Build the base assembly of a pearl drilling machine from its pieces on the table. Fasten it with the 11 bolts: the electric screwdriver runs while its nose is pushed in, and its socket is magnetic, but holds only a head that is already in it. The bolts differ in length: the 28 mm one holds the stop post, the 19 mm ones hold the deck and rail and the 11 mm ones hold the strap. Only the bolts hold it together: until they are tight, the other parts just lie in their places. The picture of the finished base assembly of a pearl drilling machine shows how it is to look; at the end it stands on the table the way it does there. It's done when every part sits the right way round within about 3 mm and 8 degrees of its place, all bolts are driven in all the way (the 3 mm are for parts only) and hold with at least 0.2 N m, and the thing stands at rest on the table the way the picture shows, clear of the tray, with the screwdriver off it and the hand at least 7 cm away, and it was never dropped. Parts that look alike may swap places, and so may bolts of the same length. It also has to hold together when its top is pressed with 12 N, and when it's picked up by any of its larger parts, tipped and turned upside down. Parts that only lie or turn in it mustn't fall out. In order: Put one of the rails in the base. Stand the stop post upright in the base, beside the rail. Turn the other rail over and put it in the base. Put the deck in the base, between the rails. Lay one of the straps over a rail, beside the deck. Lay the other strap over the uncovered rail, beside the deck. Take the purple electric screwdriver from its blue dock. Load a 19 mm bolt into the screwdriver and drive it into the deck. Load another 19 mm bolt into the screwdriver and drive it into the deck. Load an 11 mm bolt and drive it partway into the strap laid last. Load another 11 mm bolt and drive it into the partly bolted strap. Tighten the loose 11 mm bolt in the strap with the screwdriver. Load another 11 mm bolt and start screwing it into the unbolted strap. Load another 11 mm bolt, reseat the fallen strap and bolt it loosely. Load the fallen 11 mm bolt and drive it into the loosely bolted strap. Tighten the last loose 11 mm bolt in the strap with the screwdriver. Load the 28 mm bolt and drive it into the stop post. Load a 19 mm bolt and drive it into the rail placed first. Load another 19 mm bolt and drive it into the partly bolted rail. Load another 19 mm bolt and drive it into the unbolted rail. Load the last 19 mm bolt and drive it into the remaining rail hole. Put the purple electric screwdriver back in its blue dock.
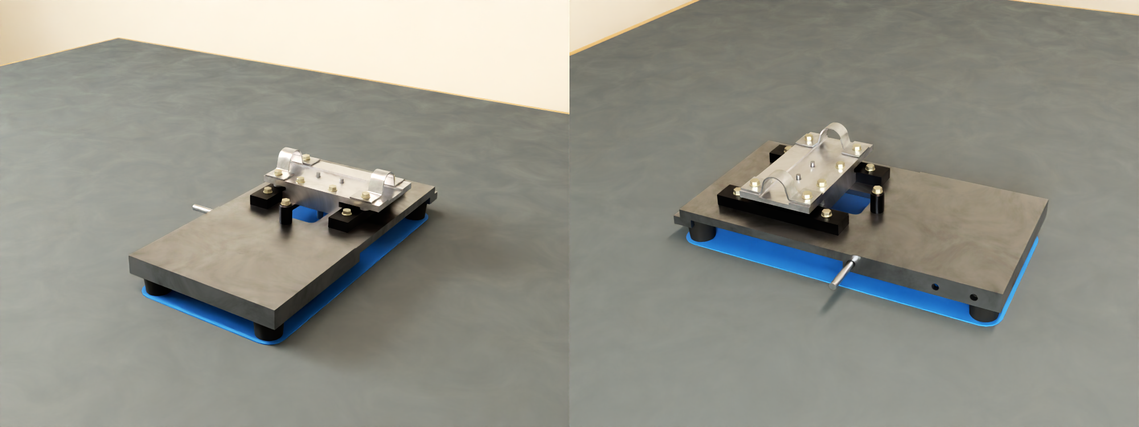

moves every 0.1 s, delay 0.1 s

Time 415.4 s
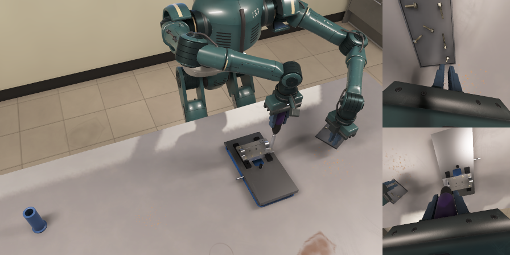C549 R574724444500600501407500464035e501655455 L640770461499600500545501411011e660705533

R500499500
hold
hold
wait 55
R500495500 L500497500
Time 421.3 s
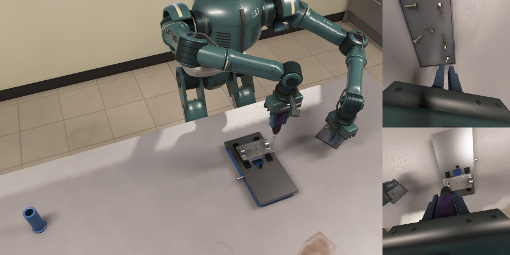C549 R574724444500600501407500464035e501655455 L640770461499600500545501411011e660705533

R500487500 L500490500
R496479499 L496482500500503500500
R486474498 L487478498500511500500
R474472496 L475477495500519500500
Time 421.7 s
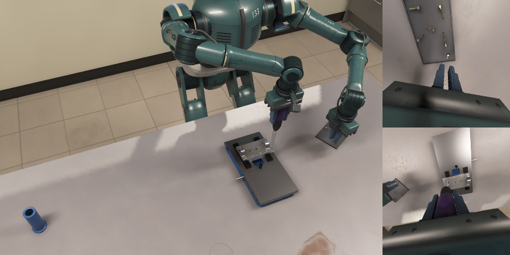C549 R573718444500600501407500464035e500653455 L638765461499600500541501409011e660704533

R461474493e462485502 L462477492500528500500
R453479492 L453479491500534500528
R449483492 L448482492500538500500
R449486492 L446485493500540500500
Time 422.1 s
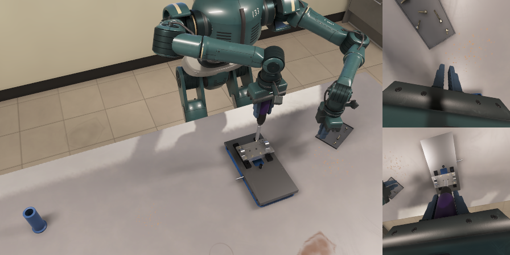C549 R555708441501600500407501464035e484648456 L621756458499600500498500400011e657701526

R448488490e454499509 L447486492500541500500
R447490489 L447487492500541500500
R446492490500501501500 L447489492500541500500
R449496491 L448493492500539500500
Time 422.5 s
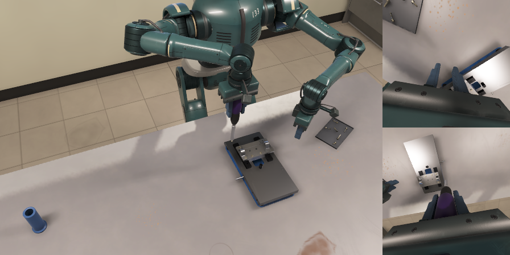C549 R532703437501600500407501464035e464648459 L598750455499600500440500420034e648699513

R457501492e465509512 L450496492500536500500
R466506494 L455499493500532501500
R477507496 L462504494500525501500
R487505498 L472509496500518500500
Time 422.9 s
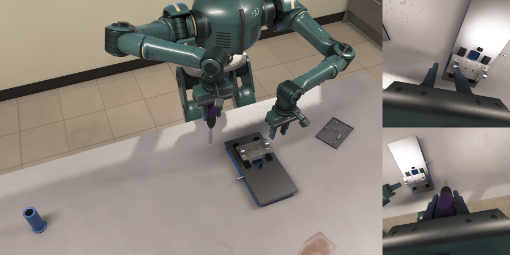C549 R515704433500600500406500465035e448652464 L577749452500600501408500460039e635697502

R495502499 L483511498499510500500
R499500500 L493509499499504501500
L498505500
L500502500500500500500
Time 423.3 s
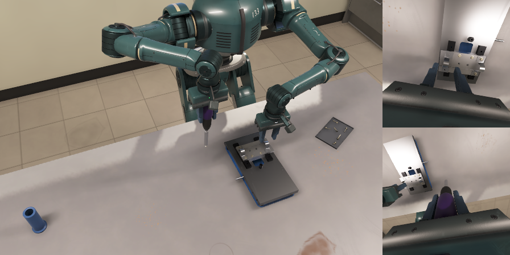C549 R513706433500600500407500465035e445654465 L571753451499600500404499473039e629699498

hold
hold
hold
hold
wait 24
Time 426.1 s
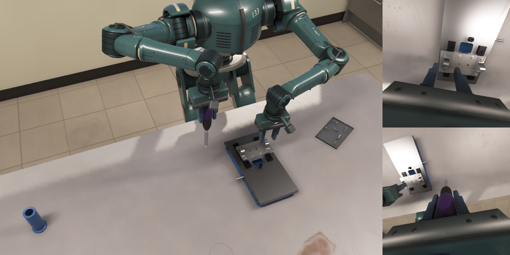C549 R513706433500600500406500465035e445654465 L571753451499600500404500473039e629699498

hold
L500501500500500500490
L500506501
L501512502
L501513502
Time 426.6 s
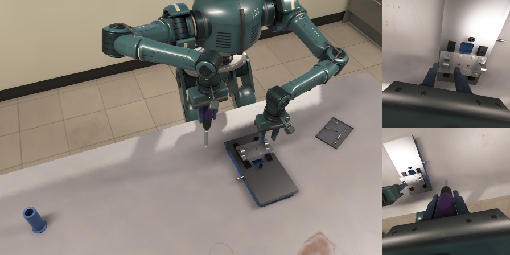C549 R513706433500600500406500465035e445654465 L571755451500600500404500473039e629700499

L501511501
L501510500
L500509499
L500506499
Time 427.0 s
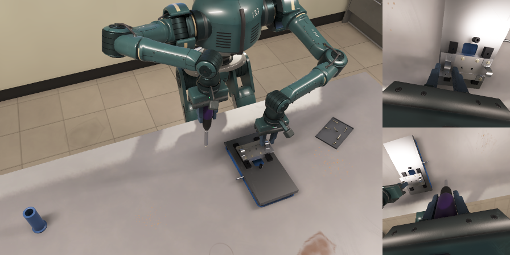C549 R513706433500600500406500465035e445654465 L571760451500600500404500473029e629702499

L500502500
hold
L500499500500500500471
hold
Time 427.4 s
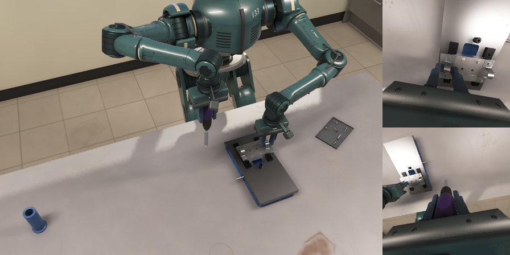C549 R513706433500600500406500465035e445654465 L571761451499600500404500473028e629703499

hold
hold
hold
hold
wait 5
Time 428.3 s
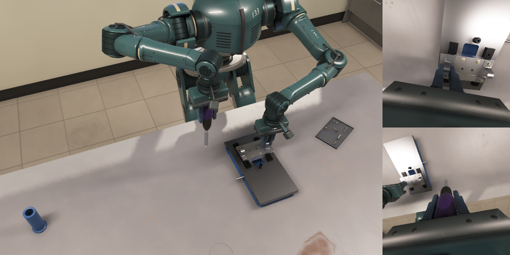C549 R513706433500600500406500465035e445654465 L571760451500600501404500473014e629703499

hold
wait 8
L501500501500497500500
L502500501500494500500
L502500501500494500500
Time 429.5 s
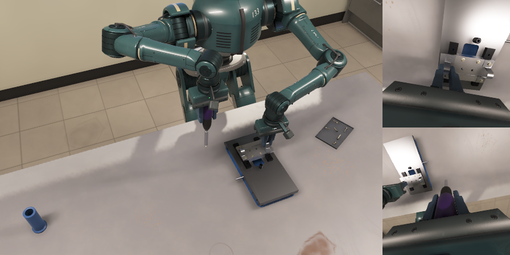C549 R513706433500600500406500465035e445654465 L571761451500600501404500471014e629703499

hold
hold
hold
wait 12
L500500500500500500514
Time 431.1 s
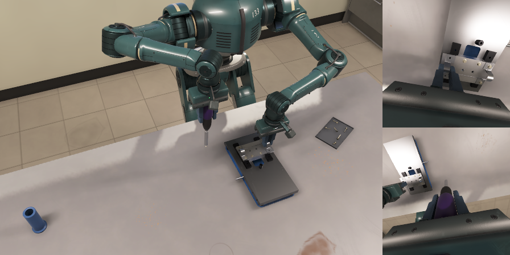C549 R513706433500600500406500465035e445654465 L572761451500600501406500466014e629703500

L500500500500500500509
hold
hold
hold
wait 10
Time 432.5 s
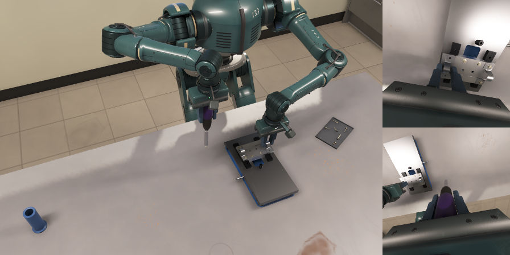C549 R513706433500600500406500465035e445654465 L572761451500600501406500466023e629703500

hold
hold
hold
hold
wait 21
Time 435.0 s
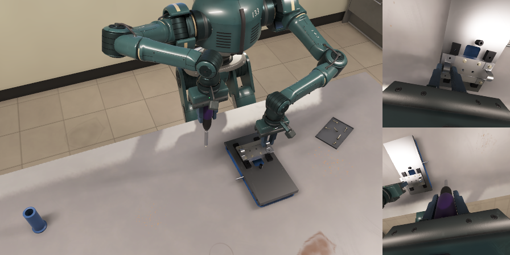C549 R513706433500600500406500465035e445654465 L572761451500600501406500466023e629703500

R508500502 L500493500
R518502505 L501485500500499500500
R531504507 L511481501500493500500
R543506509e534490488 L523483504500485500500
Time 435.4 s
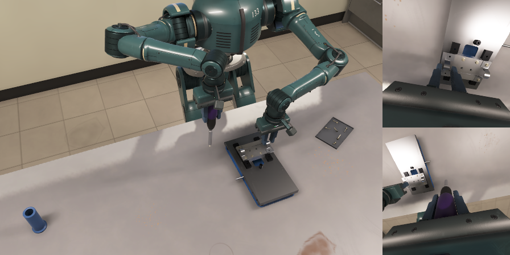C549 R518706434500600500406500465035e448653464 L572756451500600501407500464023e630702499

R551506510 L537488506500476500500
R554507510 L547495507500469500488
R554508509e547495489 L552502508500465500500
R553509508 L553507509500463500500
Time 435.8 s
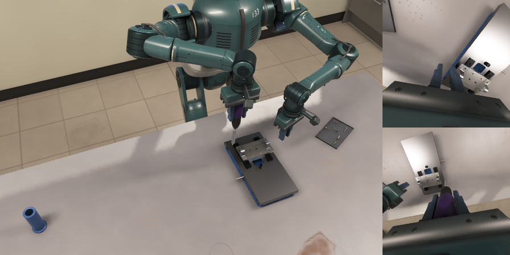C549 R540710438499600500406500465035e465650458 L589752454500600500427500431015e640700506

R552510508 L552508509500461500500
R552512508 L551509509500460500500
R547514507e545505499 L551511508500461500500
R540515507 L551514508500462500500
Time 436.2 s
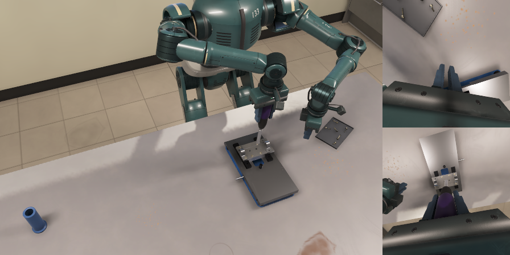C549 R563715442499600501407500464035e487651455 L612756457499600500478500403011e652702519

R528515504 L550516508500464500500
R518514502 L548518506501467500500e511501521
R509512501 L539519505500473500500
R503510500 L529520504500480499500
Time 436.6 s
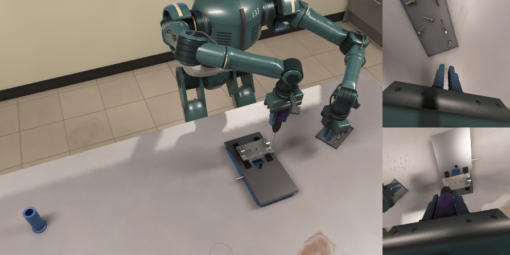C549 R574722444500600501406500465035e500654455 L633763460499600500530500404011e659703530

R500506500 L517518503500488499500
L508514501500494500500
L503508501
R500499501 L500503500
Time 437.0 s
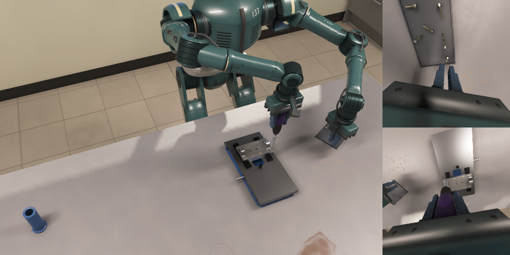C549 R574724444500600500406500465035e501656454 L640771461499600500545501411011e659705533

hold
hold
hold
hold
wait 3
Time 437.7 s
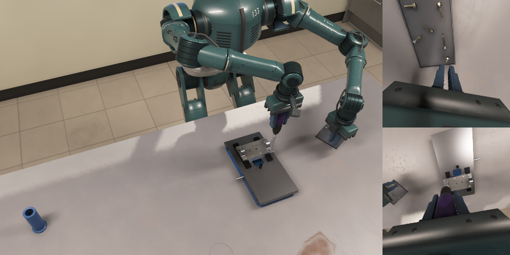C549 R574724444500600500406500465035e501656454 L640771461499600500545500411011e659705533

hold
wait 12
R499500501
R498502503
R498504503
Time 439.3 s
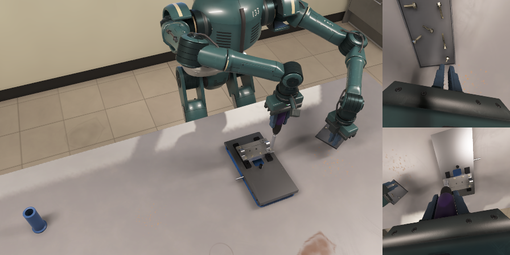C549 R574724444500600501406500465035e501656454 L640771461499600500545500410011e659705533

R499504502
R499503501
hold
R499500500
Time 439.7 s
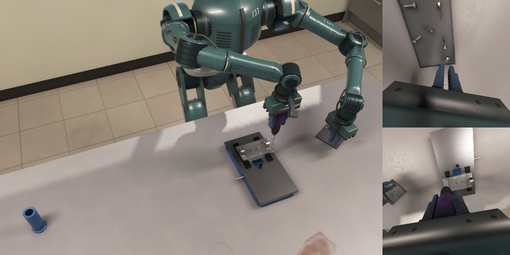C549 R574726445500600500406500465035e501656454 L640771461499600500545500410011e659705533

R500501500
hold
R500501500
hold
